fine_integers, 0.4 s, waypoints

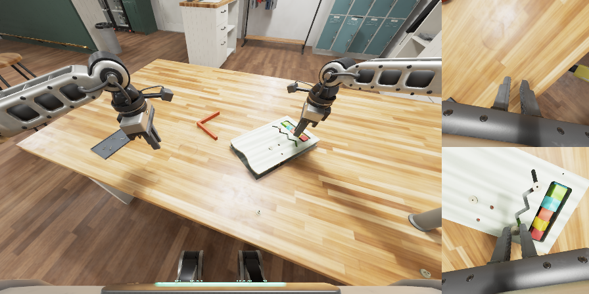R 509 -277 92, 2 8 -100, 90 -45 -2, 16. L 420 194 132, 1 -11 -99, -99 -16 1, 18. Base. Head 0 50. Camera 117 0 470, 64 0 -77, 0 -100 0
50918,-27657,9185,-26226,-16235,-900,1611,41956,19426,13230,23396,-19810,1163,1770,0,0,0,1,8720

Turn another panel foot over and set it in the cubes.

51166,-28860,6560,-26818,-16319,-157,0,42043,20093,13217,24053,-20130,-5,1829,0,0,-2,11,8702
